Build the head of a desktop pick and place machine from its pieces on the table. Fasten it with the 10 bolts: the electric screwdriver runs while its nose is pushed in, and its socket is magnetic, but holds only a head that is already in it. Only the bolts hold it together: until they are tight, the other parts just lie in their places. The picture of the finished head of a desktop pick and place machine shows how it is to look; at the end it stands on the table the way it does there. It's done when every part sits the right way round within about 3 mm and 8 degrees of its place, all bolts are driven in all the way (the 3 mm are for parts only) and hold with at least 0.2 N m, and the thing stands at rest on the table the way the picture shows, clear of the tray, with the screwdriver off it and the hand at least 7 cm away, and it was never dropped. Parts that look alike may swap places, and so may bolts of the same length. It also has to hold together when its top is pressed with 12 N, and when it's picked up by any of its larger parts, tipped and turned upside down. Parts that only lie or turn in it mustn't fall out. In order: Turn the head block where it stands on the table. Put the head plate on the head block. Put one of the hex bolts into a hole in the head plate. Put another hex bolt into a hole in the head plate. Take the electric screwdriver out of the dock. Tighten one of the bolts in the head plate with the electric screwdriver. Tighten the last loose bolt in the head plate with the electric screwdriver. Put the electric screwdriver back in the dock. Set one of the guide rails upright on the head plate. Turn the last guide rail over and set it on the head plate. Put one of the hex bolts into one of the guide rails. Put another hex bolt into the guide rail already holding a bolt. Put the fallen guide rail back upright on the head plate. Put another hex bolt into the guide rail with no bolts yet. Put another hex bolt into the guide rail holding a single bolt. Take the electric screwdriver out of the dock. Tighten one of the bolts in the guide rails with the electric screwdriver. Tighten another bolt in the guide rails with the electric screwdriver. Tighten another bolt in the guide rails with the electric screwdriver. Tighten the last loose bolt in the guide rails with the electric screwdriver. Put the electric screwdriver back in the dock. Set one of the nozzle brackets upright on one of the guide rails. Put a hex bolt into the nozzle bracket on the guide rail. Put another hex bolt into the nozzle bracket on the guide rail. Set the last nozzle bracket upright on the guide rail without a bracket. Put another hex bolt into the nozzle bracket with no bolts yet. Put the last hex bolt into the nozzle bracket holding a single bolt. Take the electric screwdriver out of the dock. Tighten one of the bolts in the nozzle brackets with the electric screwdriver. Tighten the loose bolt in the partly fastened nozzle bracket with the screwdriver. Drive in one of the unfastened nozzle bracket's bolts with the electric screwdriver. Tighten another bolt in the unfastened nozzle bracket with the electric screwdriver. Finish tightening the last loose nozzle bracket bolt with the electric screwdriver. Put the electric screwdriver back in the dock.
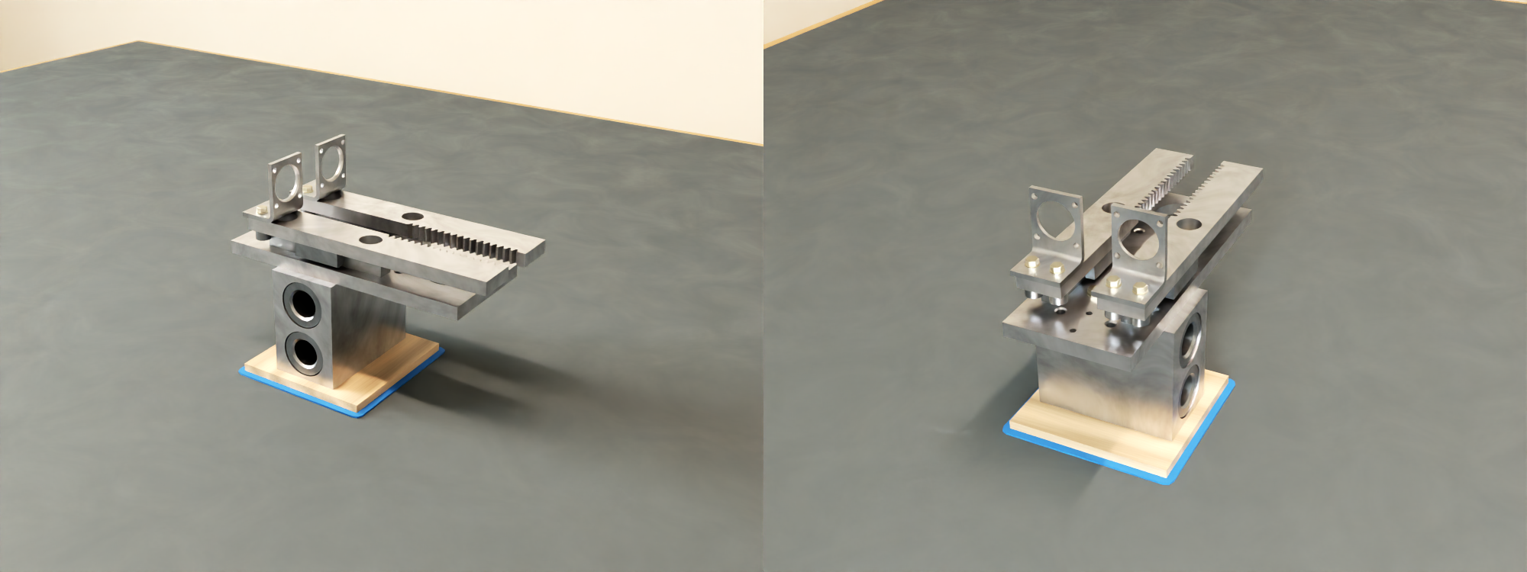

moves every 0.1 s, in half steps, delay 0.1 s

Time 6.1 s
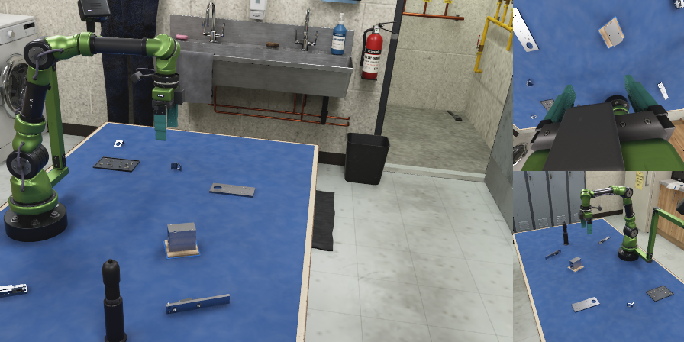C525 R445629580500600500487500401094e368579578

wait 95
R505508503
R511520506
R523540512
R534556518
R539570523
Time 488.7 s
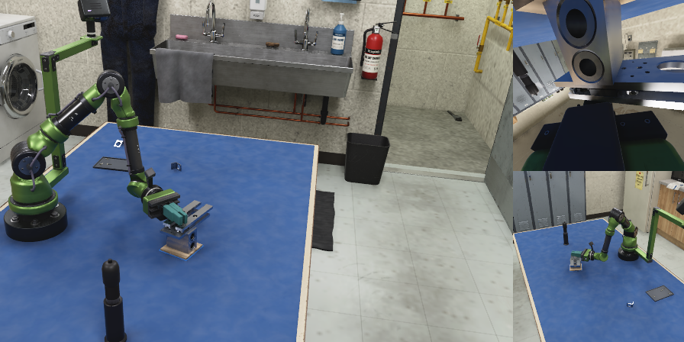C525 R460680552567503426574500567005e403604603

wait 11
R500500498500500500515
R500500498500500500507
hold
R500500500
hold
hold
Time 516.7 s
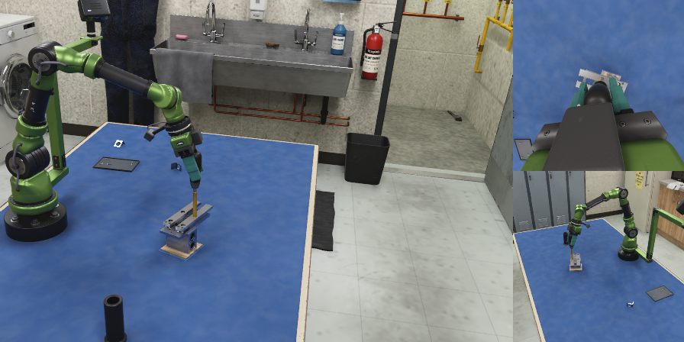C525 R468653566535594501501501400040e373581572

R500500500500520500500
R498500498500528502500
R497500496500530502500
R499502496500530500500
R499502496500528500500
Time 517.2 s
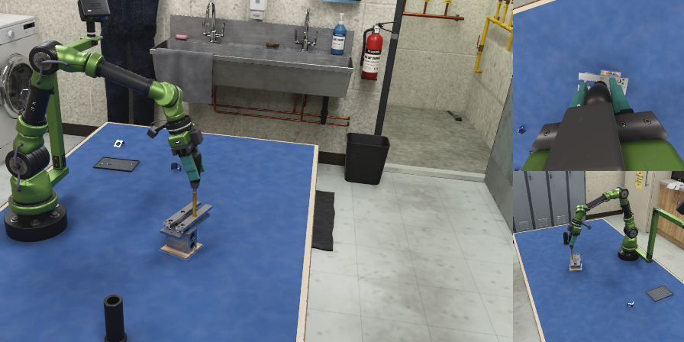C525 R468653565534594494480501402040e373581573

R501502496500528500500
R502502498500528502500
R502502500500528502500
R500500502500528502500
R498500502500528500500
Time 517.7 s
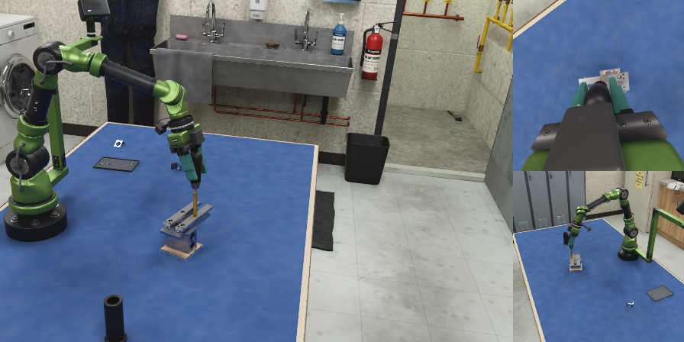C525 R468653565531594485454501411040e375581575

R498500500500530500500
R498500498500528500500
R498500498502528500500
R497500496502528502500e510504498
R499500496500528502500
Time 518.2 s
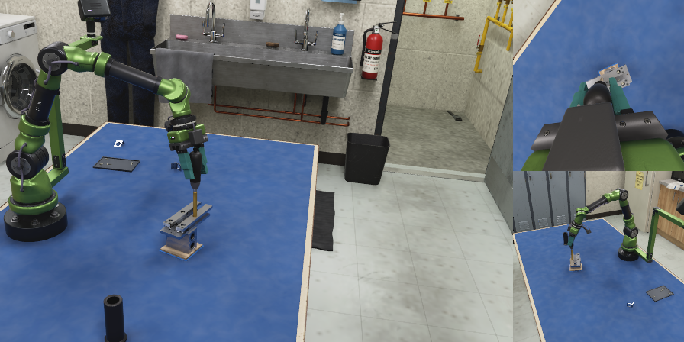C525 R468653564526594477430501428040e377582577

R500500498500528500500
R498500502500528500500
R498502502500520500500
hold
hold
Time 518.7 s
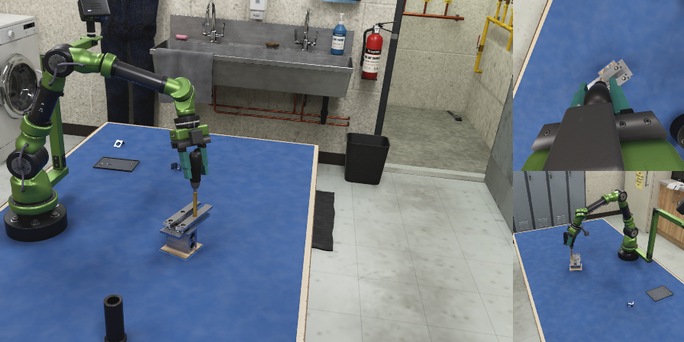C525 R468653564521594472417501444040e380583578

hold
hold
hold
hold
hold
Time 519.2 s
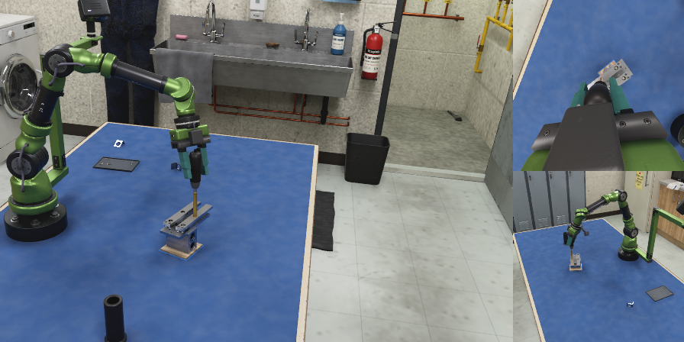C525 R468653564521594472417501444040e380583578

hold
hold
hold
hold
R500504500
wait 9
R500504500
R500506500
R500508500
R500510500
